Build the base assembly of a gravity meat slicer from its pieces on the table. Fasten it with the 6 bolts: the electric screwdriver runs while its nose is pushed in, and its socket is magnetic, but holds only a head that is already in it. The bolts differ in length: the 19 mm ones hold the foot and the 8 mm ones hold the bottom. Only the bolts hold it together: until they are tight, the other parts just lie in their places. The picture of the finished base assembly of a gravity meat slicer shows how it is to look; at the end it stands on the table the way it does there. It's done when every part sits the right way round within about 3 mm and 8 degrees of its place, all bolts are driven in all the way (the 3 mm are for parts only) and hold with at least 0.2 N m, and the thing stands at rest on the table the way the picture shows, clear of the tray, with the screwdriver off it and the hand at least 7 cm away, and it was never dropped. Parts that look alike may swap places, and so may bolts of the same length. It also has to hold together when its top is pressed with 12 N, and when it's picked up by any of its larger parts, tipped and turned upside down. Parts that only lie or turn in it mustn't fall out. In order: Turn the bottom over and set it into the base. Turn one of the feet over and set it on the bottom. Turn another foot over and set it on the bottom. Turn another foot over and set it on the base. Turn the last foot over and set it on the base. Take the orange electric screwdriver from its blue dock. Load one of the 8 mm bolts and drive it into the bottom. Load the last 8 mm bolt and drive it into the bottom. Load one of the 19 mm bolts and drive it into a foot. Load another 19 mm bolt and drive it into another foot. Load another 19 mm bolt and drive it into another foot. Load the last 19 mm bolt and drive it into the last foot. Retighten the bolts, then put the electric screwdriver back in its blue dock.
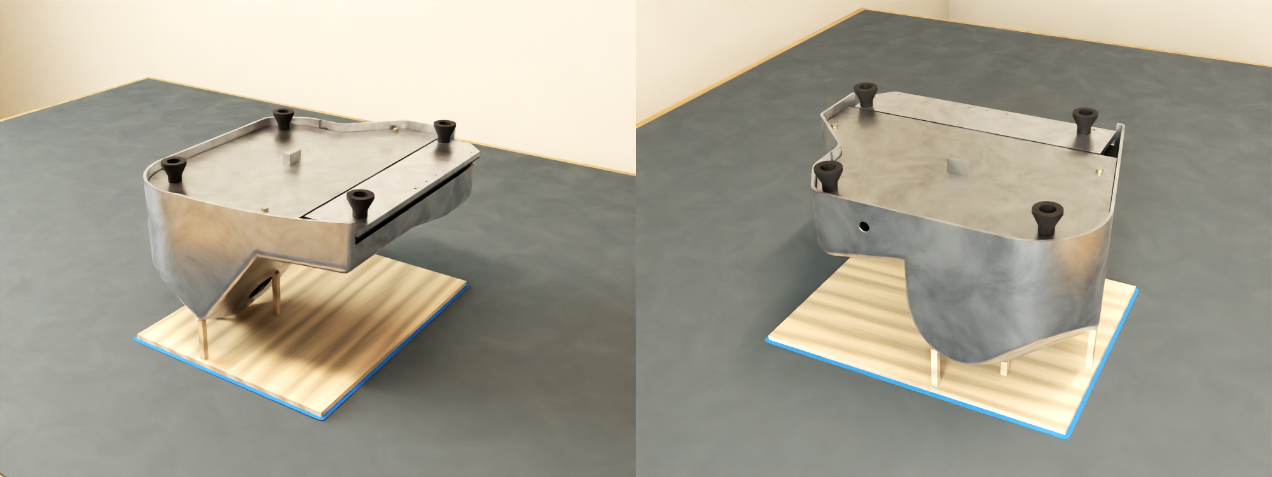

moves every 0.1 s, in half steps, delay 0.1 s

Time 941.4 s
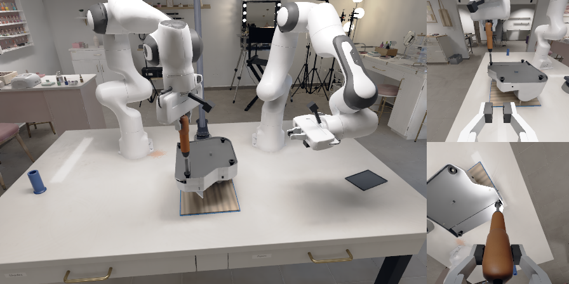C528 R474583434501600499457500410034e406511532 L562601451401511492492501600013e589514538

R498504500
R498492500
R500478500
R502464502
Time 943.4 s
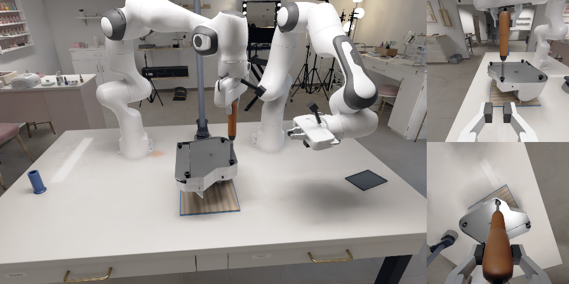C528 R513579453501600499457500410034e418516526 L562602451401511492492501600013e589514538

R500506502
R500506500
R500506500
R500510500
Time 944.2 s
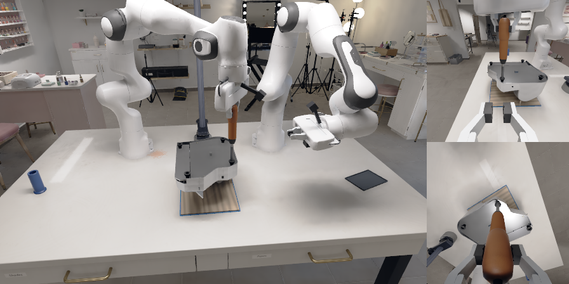C528 R513583453501600499457500410034e418516526 L562602451401511492492501600013e589514538

hold
hold
hold
hold
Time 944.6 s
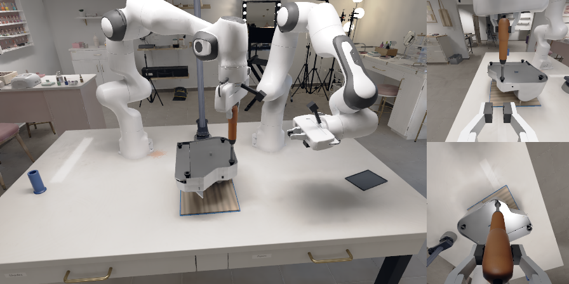C528 R513583453501600499457500410034e418516526 L562602451401511492492501600013e589514538

hold
hold
hold
hold
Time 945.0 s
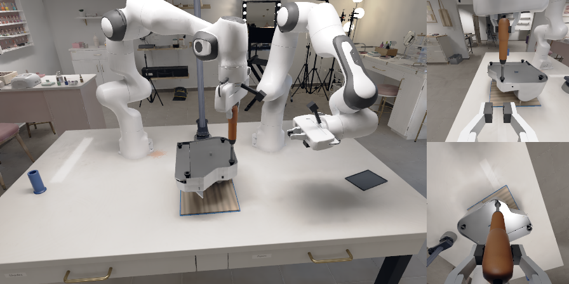C528 R513583453501600499457500410034e418516526 L562601451401511492492501600013e589514538

hold
hold
hold
hold
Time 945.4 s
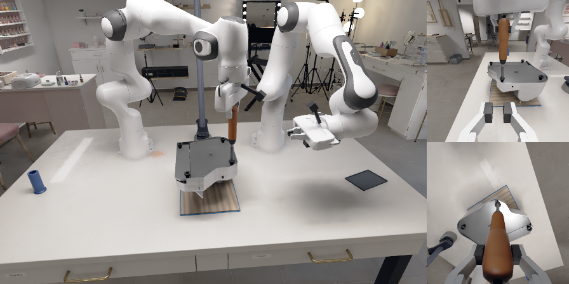C528 R513583453501600499457500410034e418516526 L562602451401511492492501600013e589514538

hold
hold
hold
hold
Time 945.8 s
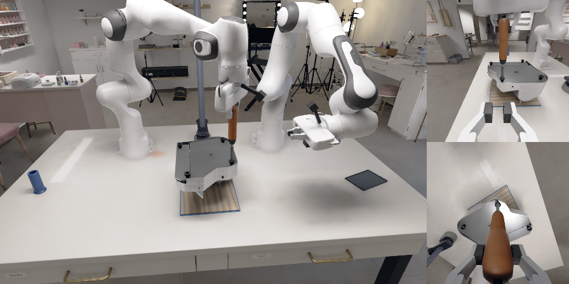C528 R513583453501600499457500410034e418516526 L562602451401511492492501600013e589514538

hold
R500510500
R500512500
hold
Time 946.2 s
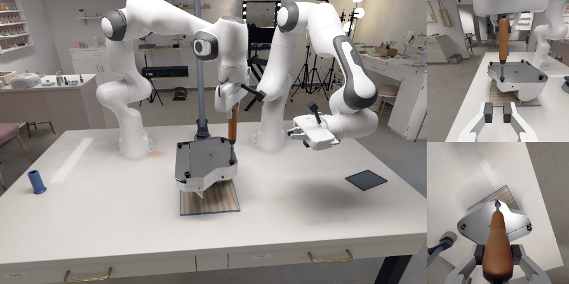C528 R514583453501600499457500410034e418516525 L562602451401511492492501600013e589514538

R498508502
hold
hold
hold
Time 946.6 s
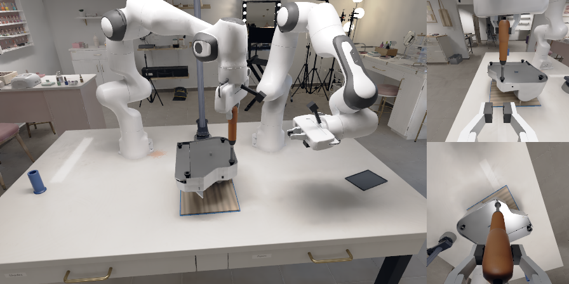C528 R513583453501600499458499409034e418516526 L562601451401511492492501600013e589514538

hold
hold
hold
hold
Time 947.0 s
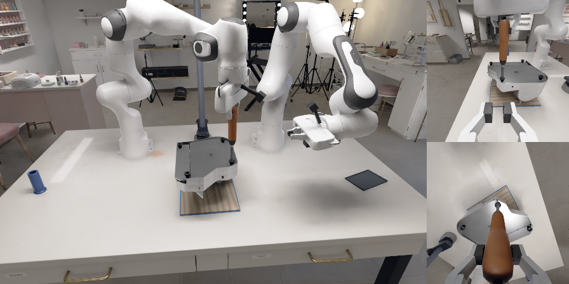C528 R513583453501600499457500410034e418516526 L562601451401511492492501600013e589514538

hold
hold
hold
hold
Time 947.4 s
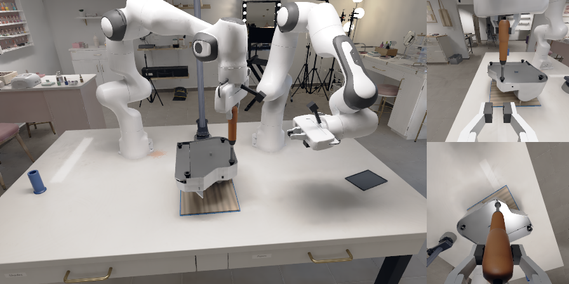C528 R513583453501600499457500410034e418516526 L562601451401511492492501600013e589514538

hold
hold
hold
hold
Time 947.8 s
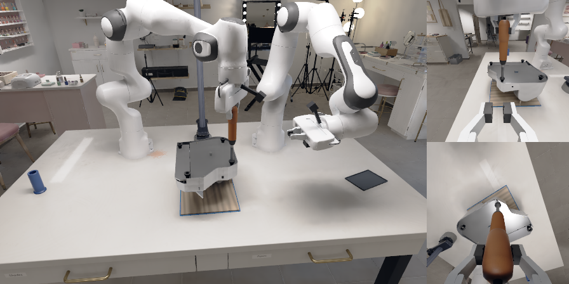C528 R513583453501600499457500410034e418516526 L562601451401511492492501600013e589514538

hold
hold
hold
hold
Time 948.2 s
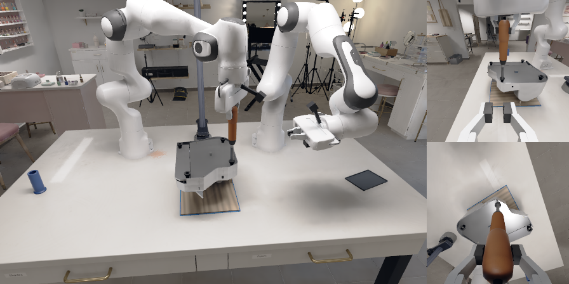C528 R513583453501600499457500410034e418516526 L562601451401511492492501600013e589514538

hold
hold
hold
hold
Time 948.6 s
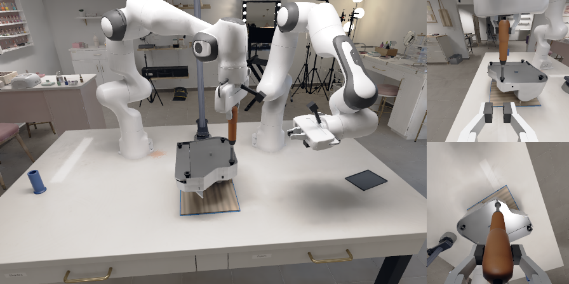C528 R513583453501600499457500410034e418516526 L562601451401511492492501600013e589514538

hold
hold
hold
hold
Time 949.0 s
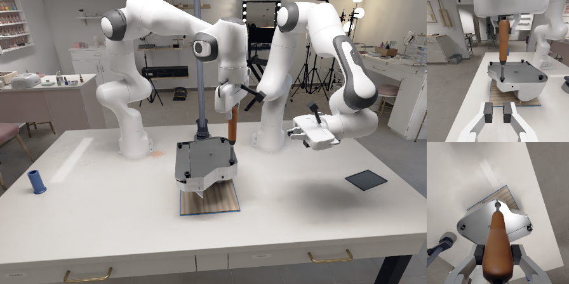C528 R513583453501600499457500410034e418516526 L562601451401511492492501600013e589514538

hold
hold
hold
hold
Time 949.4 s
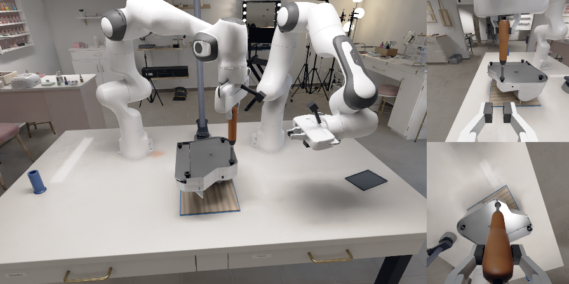C528 R513583453501600499457500410034e418516526 L562601451401511492492501600013e589514538

hold
hold
hold
hold
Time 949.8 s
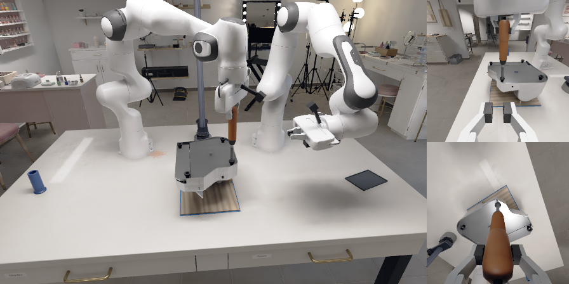C528 R513583453501600499457500410034e418516526 L562601451401511492492501600013e589514538

hold
hold
hold
hold
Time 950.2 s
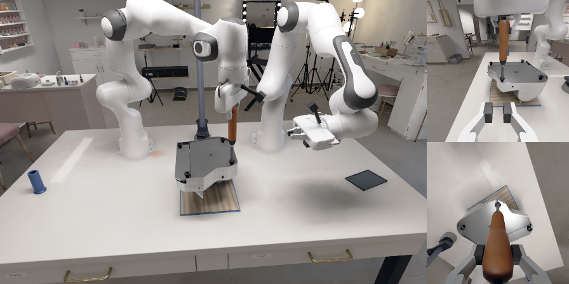C528 R513583453501600499457500410034e418516526 L562601451401511492492501600013e589514538

hold
hold
hold
hold
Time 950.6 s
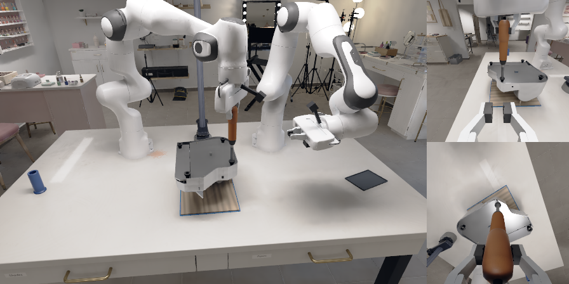C528 R513583453501600499457500410034e418516526 L562601451401511492492501600013e589514538

hold
hold
hold
hold
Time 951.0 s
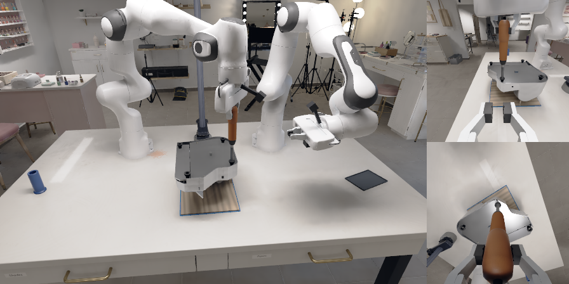C528 R513583453501600499457500410034e418516526 L562601451401511492492501600013e589514538

hold
hold
hold
hold
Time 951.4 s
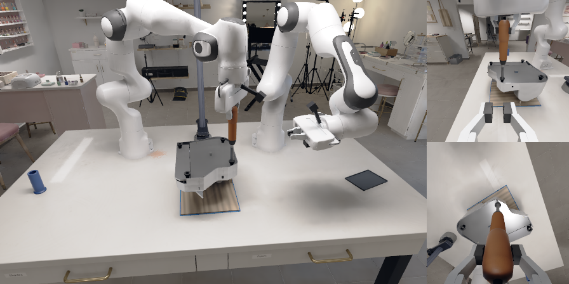C528 R513583453501600499457500410034e418516526 L562601451401511492492501600013e589514538

hold
hold
hold
hold
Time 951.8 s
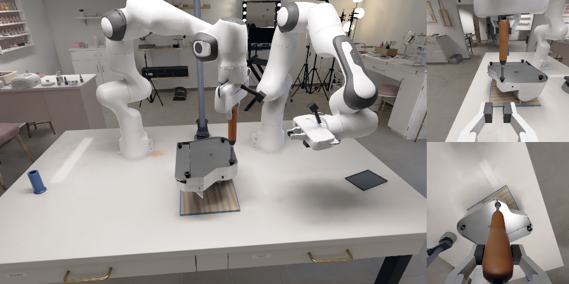C528 R513583453501600499457500410034e418516526 L562601451401511492492501600013e589514538

hold
hold
hold
hold
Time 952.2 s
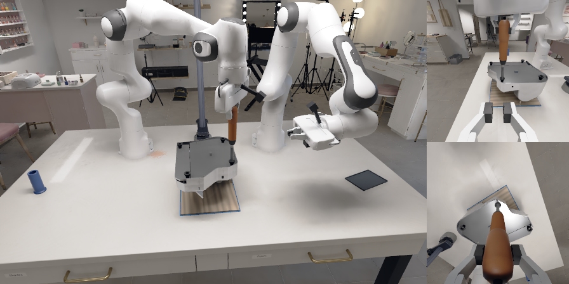C528 R513583453501600499457500410034e418516526 L562601451401511492492501600013e589514538

hold
hold
hold
hold
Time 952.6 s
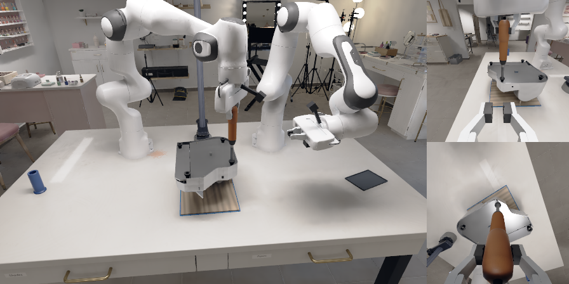C528 R513583453501600499457500410034e418516526 L562601451401511492492501600013e589514538

hold
hold
hold
hold
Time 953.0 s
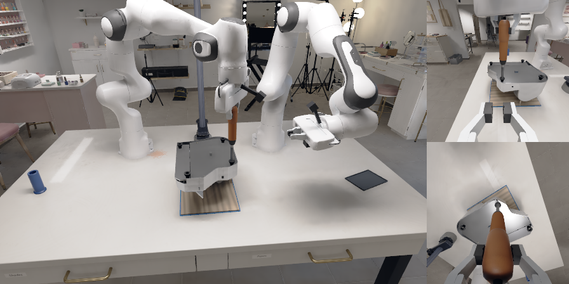C528 R513583453501600499457500410034e418516526 L562601451401511492492501600013e589514538

hold
hold
hold
hold
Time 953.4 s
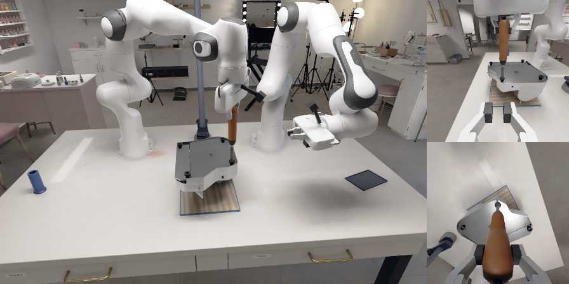C528 R513583453501600499457500410034e418516526 L562601451401511492492501600013e589514538

hold
hold
hold
hold
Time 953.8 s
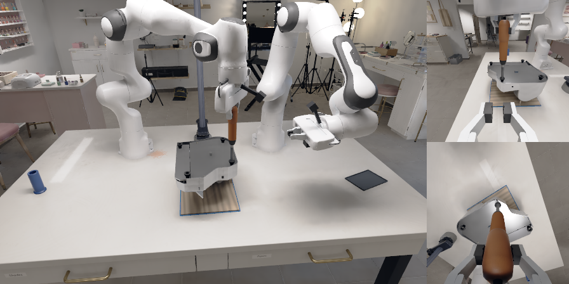C528 R513583453501600499457500410034e418516526 L562601451401511492492501600013e589514538

hold
hold
hold
hold
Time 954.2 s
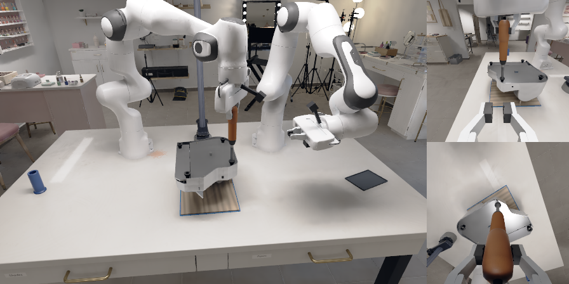C528 R513583453501600499457500410034e418516526 L562601451401511492492501600013e589514538

hold
hold
hold
hold
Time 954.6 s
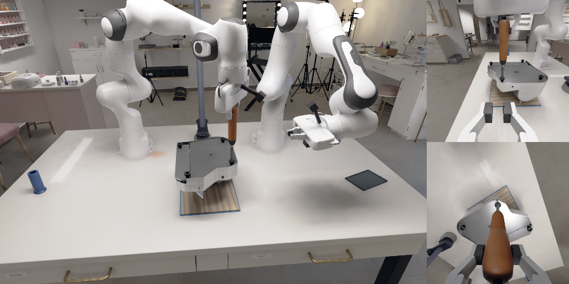C528 R513583453501600499457500410034e418516526 L562601451401511492492501600013e589514538

hold
hold
hold
hold
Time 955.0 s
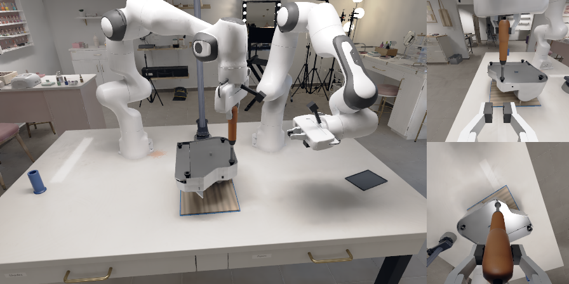C528 R513583453501600499457500410034e418516526 L562601451401511492492501600013e589514538

hold
hold
hold
hold
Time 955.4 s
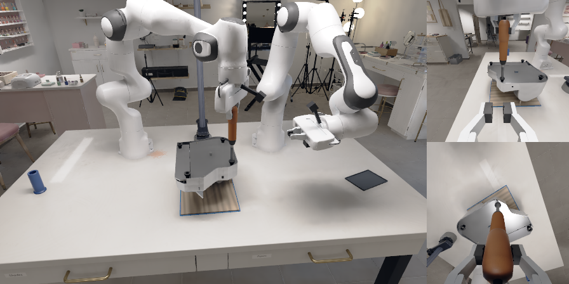C528 R513583453501600499457500410034e418516526 L562601451401511492492501600013e589514538

hold
hold
hold
hold
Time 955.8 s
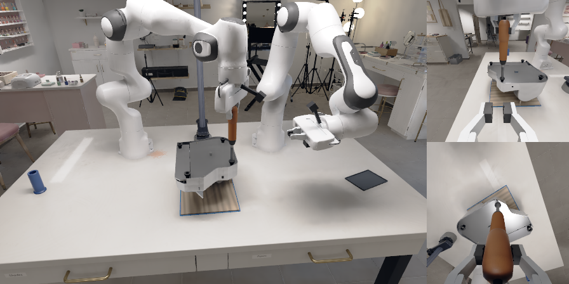C528 R513583453501600499457500410034e418516526 L562601451401511492492501600013e589514538

hold
hold
hold
hold
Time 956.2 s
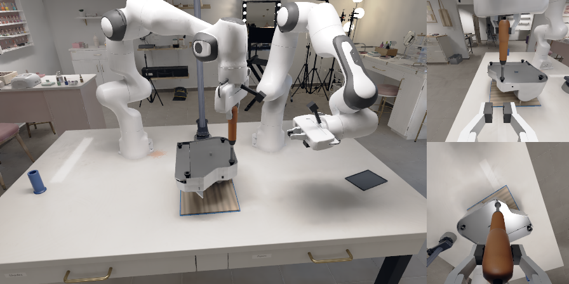C528 R513583453501600499457500410034e418516526 L562601451401511492492501600013e589514538

hold
hold
hold
hold
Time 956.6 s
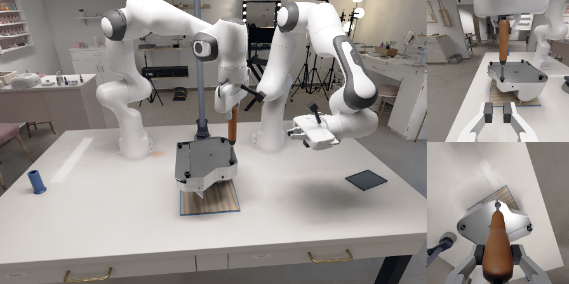C528 R513583453501600499457500410034e418516526 L562601451401511492492501600013e589514538

hold
hold
hold
hold
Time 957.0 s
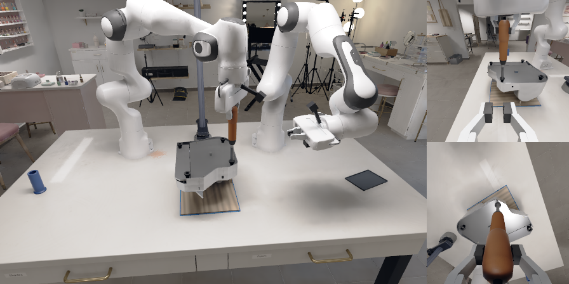C528 R513583453501600499457500410034e418516526 L562601451401511492492501600013e589514538

hold
hold
hold
hold
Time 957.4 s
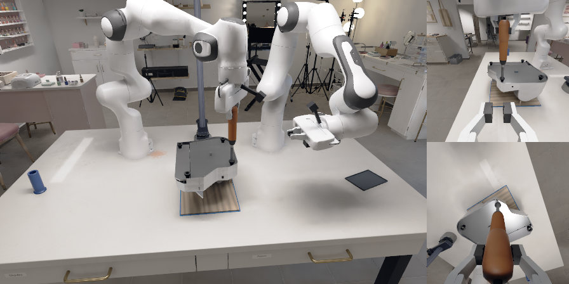C528 R513583453501600499457500410034e418516526 L562601451401511492492501600013e589514538

hold
hold
hold
hold
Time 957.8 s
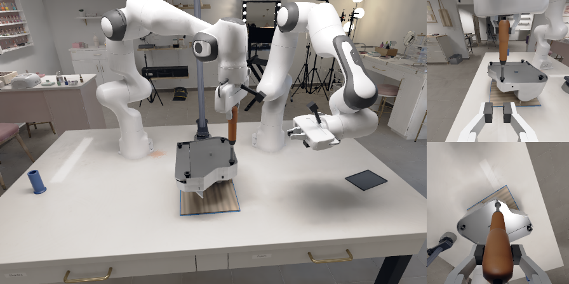C528 R513583453501600499457500410034e418516526 L562601451401511492492501600013e589514538

hold
hold
hold
hold
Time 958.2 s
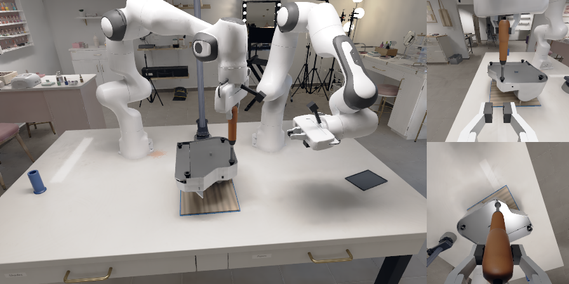C528 R513583453501600499457500410034e418516526 L562601451401511492492501600013e589514538

hold
hold
hold
hold
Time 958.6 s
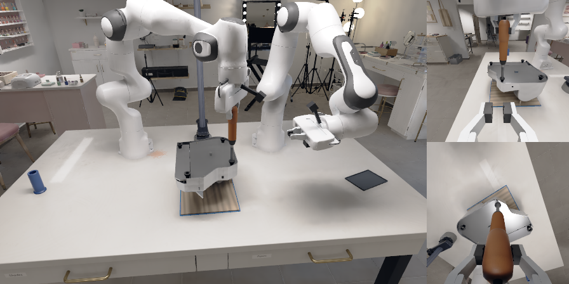C528 R513583453501600499457500410034e418516526 L562601451401511492492501600013e589514538

hold
hold
hold
hold
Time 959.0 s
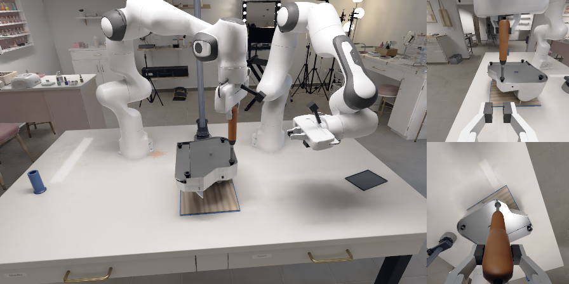C528 R513583453501600499457500410034e418516526 L562601451401511492492501600013e589514538

hold
hold
hold
hold
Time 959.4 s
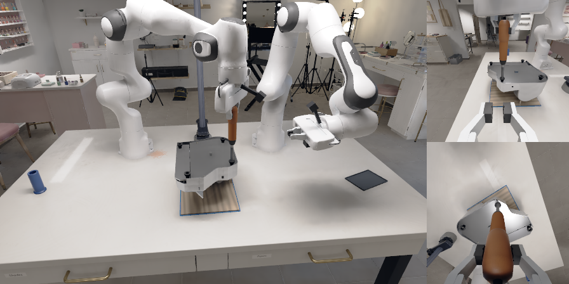C528 R513583453501600499457500410034e418516526 L562601451401511492492501600013e589514538

hold
hold
hold
hold
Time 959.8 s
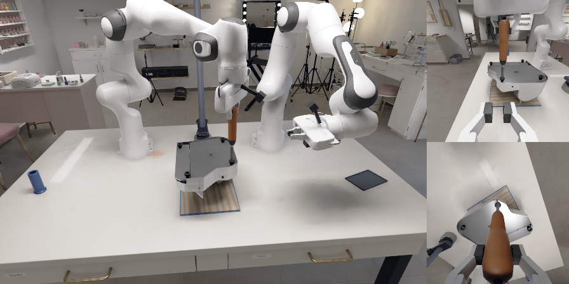C528 R513583453501600499457500410034e418516526 L562601451401511492492501600013e589514538

hold
hold
hold
hold
